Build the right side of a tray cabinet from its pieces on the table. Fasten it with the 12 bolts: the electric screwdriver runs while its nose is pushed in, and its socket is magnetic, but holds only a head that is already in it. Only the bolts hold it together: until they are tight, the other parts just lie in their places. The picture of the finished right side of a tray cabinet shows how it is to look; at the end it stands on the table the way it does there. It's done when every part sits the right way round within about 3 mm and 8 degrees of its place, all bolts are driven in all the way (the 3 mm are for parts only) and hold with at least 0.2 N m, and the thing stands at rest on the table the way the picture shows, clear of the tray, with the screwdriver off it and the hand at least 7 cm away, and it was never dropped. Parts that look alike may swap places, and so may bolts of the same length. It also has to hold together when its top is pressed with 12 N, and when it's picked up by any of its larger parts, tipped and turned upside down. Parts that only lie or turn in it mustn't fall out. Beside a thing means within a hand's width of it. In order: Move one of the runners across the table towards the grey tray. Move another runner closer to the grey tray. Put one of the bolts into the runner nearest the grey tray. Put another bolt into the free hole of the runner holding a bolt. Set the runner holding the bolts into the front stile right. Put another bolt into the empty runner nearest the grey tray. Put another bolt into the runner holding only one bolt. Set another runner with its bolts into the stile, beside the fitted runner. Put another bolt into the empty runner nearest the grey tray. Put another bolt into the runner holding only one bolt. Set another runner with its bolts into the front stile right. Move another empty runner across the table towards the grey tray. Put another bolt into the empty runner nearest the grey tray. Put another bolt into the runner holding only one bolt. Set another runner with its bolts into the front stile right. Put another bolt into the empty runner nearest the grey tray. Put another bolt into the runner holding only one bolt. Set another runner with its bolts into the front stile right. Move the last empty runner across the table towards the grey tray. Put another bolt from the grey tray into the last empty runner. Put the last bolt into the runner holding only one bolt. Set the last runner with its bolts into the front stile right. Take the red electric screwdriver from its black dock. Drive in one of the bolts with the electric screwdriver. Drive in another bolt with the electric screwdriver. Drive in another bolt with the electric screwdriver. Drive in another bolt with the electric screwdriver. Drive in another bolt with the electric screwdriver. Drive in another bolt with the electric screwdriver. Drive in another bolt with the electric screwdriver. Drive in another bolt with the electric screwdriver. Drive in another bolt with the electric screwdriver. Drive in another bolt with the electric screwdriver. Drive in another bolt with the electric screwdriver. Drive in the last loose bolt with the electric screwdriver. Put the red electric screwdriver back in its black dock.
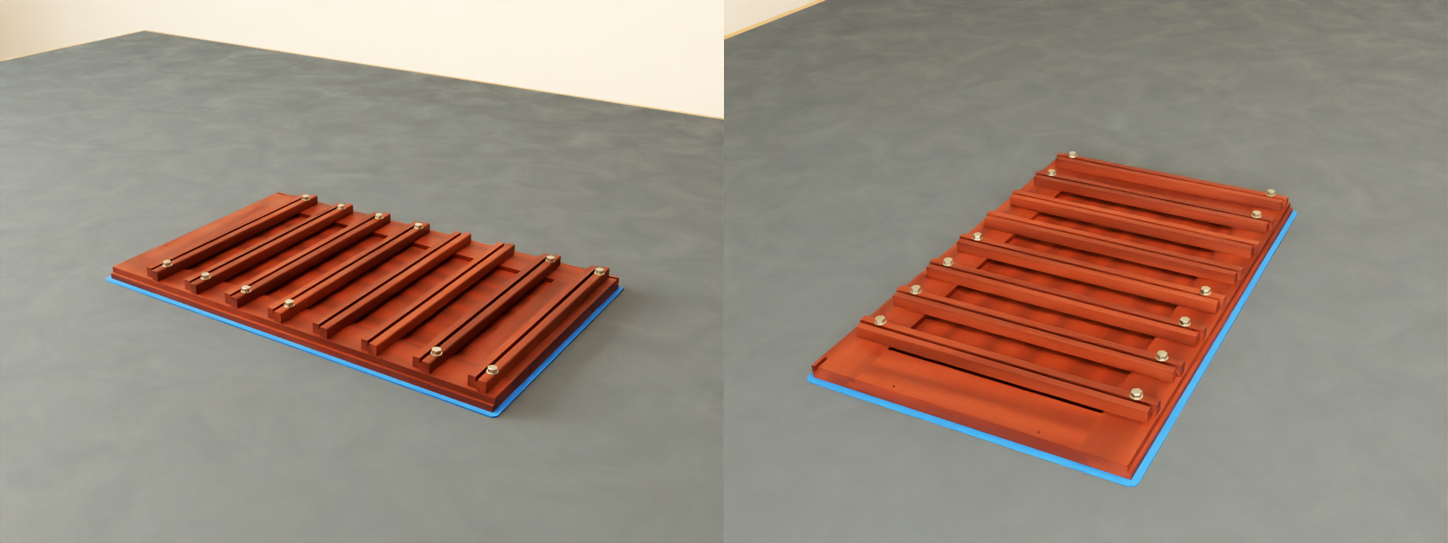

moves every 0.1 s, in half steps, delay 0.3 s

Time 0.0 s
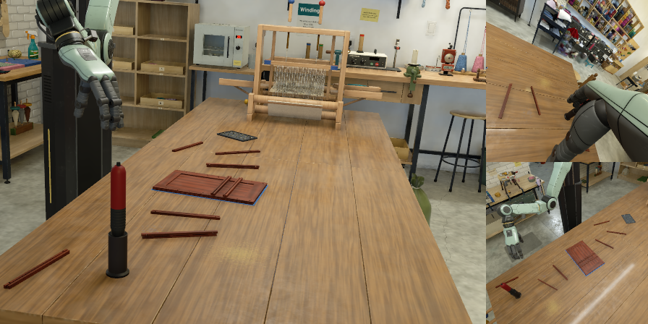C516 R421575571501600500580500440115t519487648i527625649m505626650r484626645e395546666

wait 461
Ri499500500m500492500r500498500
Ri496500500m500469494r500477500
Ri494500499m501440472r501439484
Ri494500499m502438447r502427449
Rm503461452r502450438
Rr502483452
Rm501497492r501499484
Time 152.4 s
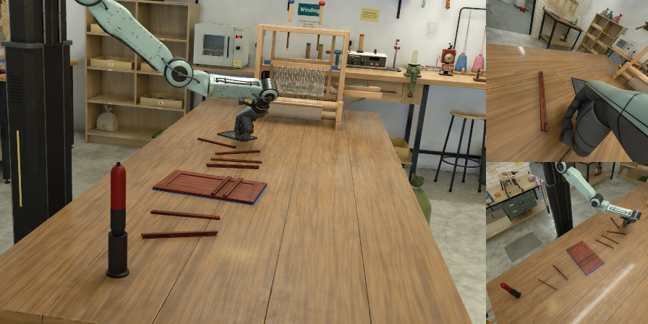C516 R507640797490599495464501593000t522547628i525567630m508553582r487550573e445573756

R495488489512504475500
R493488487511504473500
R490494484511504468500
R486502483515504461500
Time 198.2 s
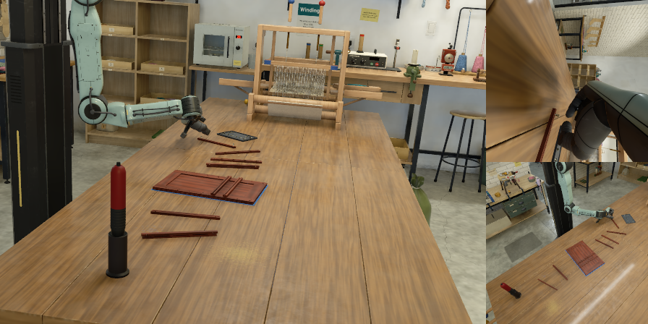C516 R470636810554566553439488578002t522541628i524572631m508552589r487549579e378606742

R517498489486536544500t500498500i500502500
R517496489489538541500t500498500
R519494488489540538500t500498500i500502500
R519494488489542538500
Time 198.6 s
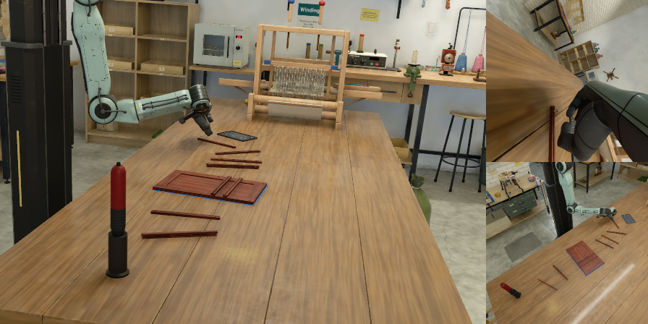C516 R473636807539585535461481590005t522539628i524574631m508552589r487549579e384605743

R520492489491544537500
R520490489492546535500
R520490489492546532500
R520490489494548531500
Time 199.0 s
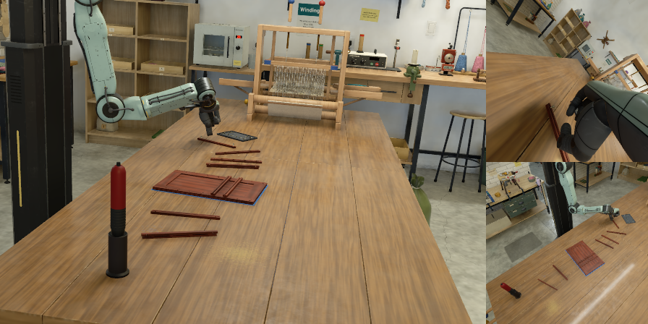C516 R477635804516597516501483599008t522537628i524576631m508552589r487549579e391604745

R520492489495548527500
R517500489497540520500
R512512492497528514500
R506524497498514507500
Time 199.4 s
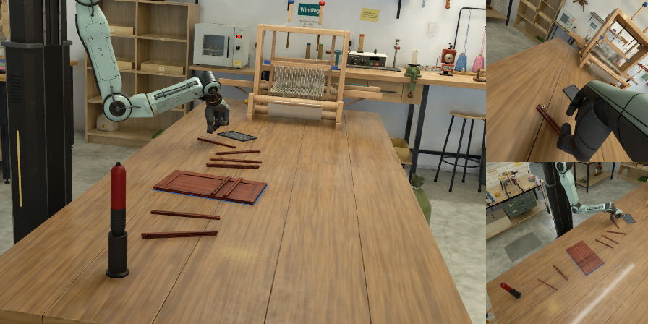C516 R481634801495600509539494592008t522537628i524576631m508552589r487549579e396603747

R501528501
R500518500
hold
hold
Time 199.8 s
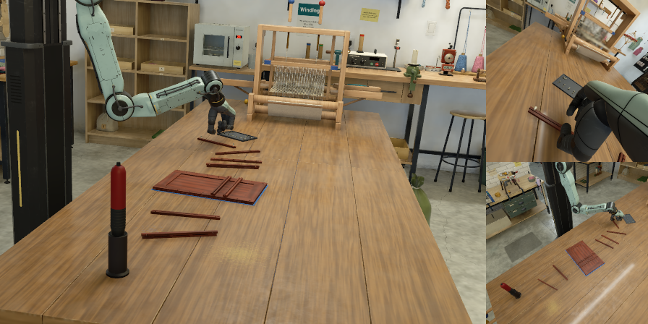C516 R483636800488599509555500584008t522537628i524576631m508552589r487549579e397603747

hold
hold
hold
hold
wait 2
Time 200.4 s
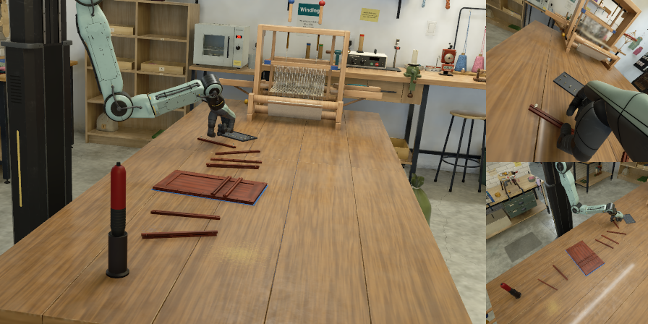C516 R483638800488599508555499584008t522537628i524576631m508552589r487549579e396603747

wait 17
R500502500
R500512500
R500522500500502500500
R500526500
R500526500
R500522500
R500518500
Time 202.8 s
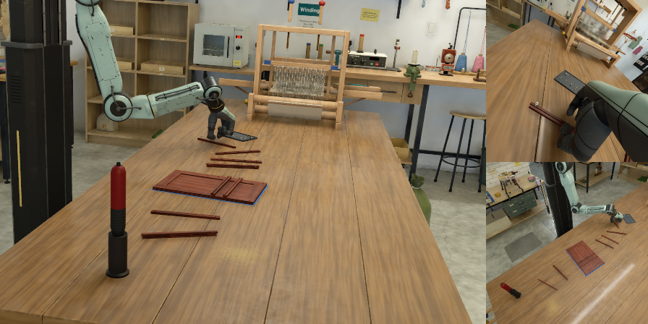C516 R483643800488599508555500583008t522537628i524576631m508552589r487549579e395603746

R500510500
hold
hold
hold
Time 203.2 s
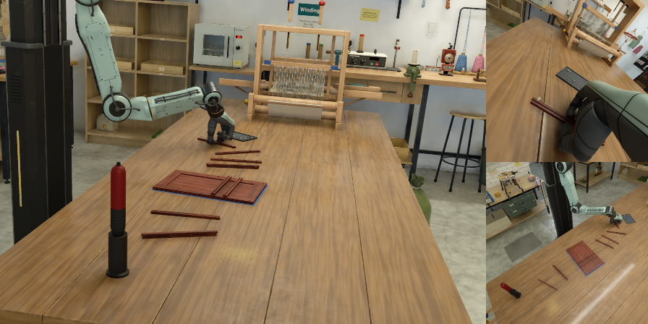C516 R483646800488599509555499583008t522537628i524576630m508552589r487549579e394603746

hold
Rt500500501
hold
Rt500502499i500498499
Rt501505498i501495498m500500497r500500497
Rt501507498i501494498m500500496
Rr500500496
Ri500497499m500500496r500500497
Rt500503500i500497500m500500496r500500497
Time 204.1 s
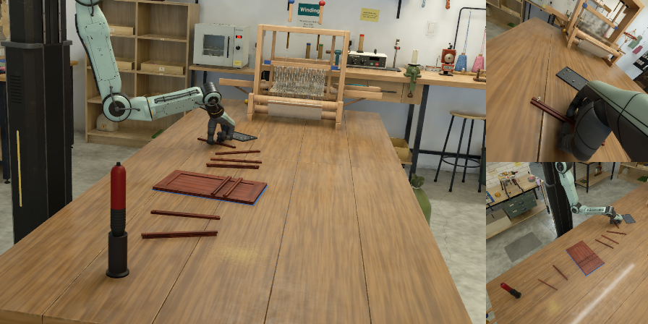C516 R483646800488599509556499583004t523540627i524573629m508552587r487549578e394603746

Rm500500496r500500497
Rt500503499i501496499m500500496r500500497
Rt500505499i501495499m500500496r500501497
R500500500r500501497
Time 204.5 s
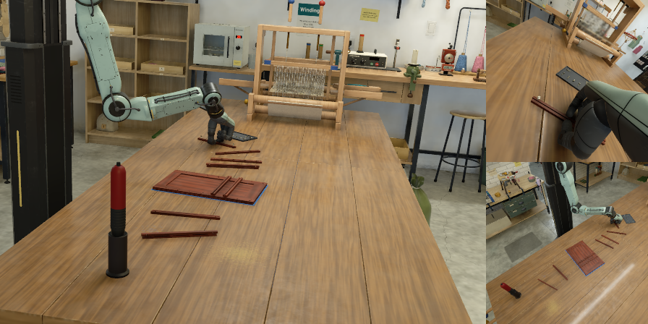C516 R483646800488599509556499583000t523543627i524571629m508552582r487549574e394603746

Rm500501497r500501497
R500500500t500506498i501494498
Rr500501498
R500498500m500501499r499502499
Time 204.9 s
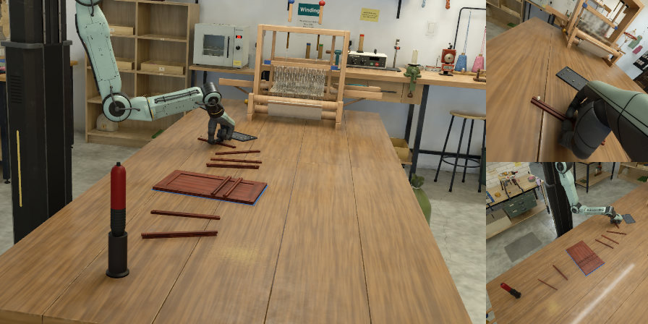C516 R483646800488599509556499583000t523543628i525570630m508552578r487550570e394603746

hold
Ri501494497
R500498500
hold
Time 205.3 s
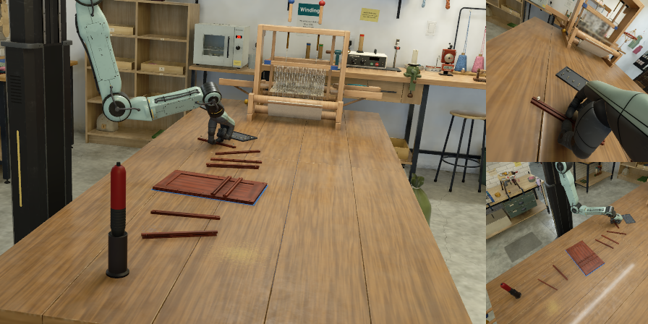C516 R483646800488599509556499583000t523544628i525570631m508554576r486551568e394603746

R500498500
hold
hold
hold
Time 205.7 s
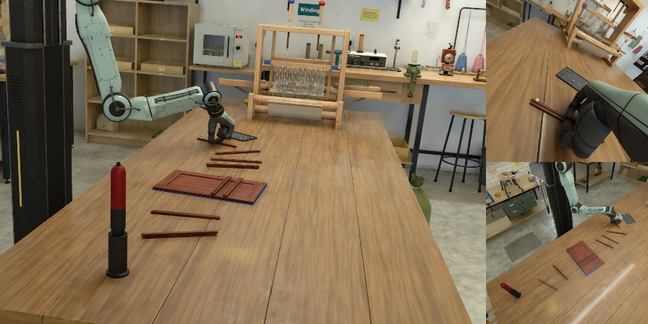C516 R483646800488599509556499583000t523544628i525570631m508554576r486552568e394603746

hold
hold
R500498500
R500490500
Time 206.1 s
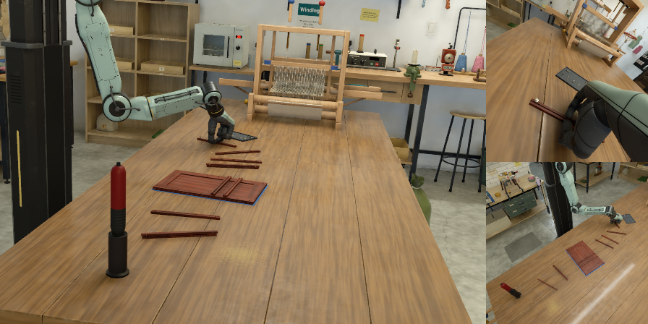C516 R483646800488599509556499583000t523544628i525570631m508554576r486552568e394603746

R500478500
R502464496
R503456489
R508460479499504501500
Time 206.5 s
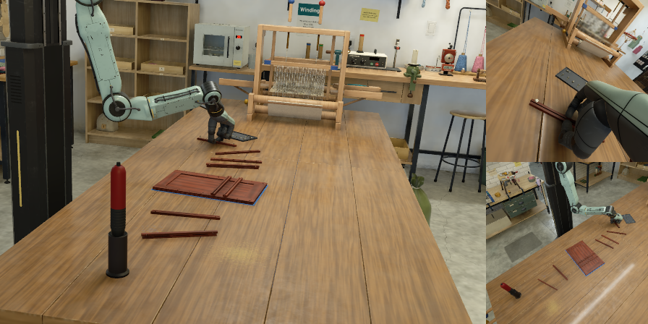C516 R483645800488599509556499583000t522544628i525570631m508554576r486552568e394603746

R509468472500510503500
R512476466501510501500
R512480464500510500500
R514482462499510501500
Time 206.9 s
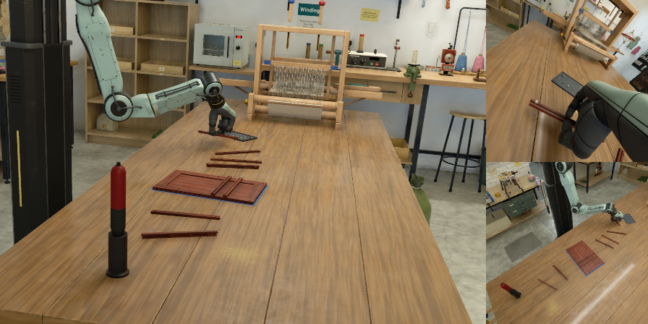C516 R484635797488599509558500582000t522544628i525570631m508554576r486552568e396603746

R512486461500510503500
R514490459499510501500
R514492459499510501500
R514494459500510500500
